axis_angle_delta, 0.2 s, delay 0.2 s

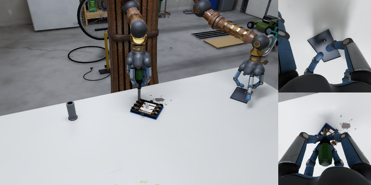R 476 -192 144, 4 0 -100, 82 57 3, 26, tips 0 -22 177, 24 0 178, 1 23 178, -21 1 178. L 615 441 45, 0 0 -100, 64 77 0, 18, tips 0 19 163, 146 0 158, 0 -19 163, -146 0 158. Base. Camera 1401 -571 745, -77 32 -56, 38 93 1

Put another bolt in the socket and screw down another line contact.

right position: 0.0 0.1 -0.6; rotation: 0.13 0.99 0.03 0.1; gripper: 1.1; thumb: -0.2 2.7 -1.7; index: -3.5 0.0 -2.4; middle: 0.0 -3.7 -2.6; ring: 3.8 0.0 -2.7
left position: 0.0 0.0 0.0; gripper: 1.9; thumb: 0.0 0.0 0.0; index: -0.1 0.0 0.1; middle: 0.0 0.0 0.0; ring: 0.0 0.0 0.0
base: 0.0 0.0 0.0
